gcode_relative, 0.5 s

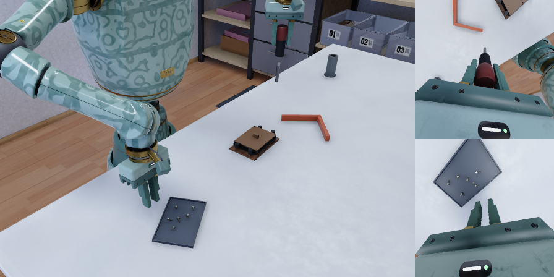R 469 -361 823, 8 1 -100, 5 -100 0, 15. L 399 263 1022, 0 0 -100, -77 -64 0, 34. Base. Camera 1022 -780 1446, -55 62 -55, 75 67 0

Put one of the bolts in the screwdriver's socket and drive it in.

T1 G91 G1 X19.8 Y13.9 Z2.3 A-0.3 B1.6 C4.8 S56.8
T2 G91 G1 X1.9 Y-23.6 Z0.0 A0.0 B0.0 C3.6 S24.5
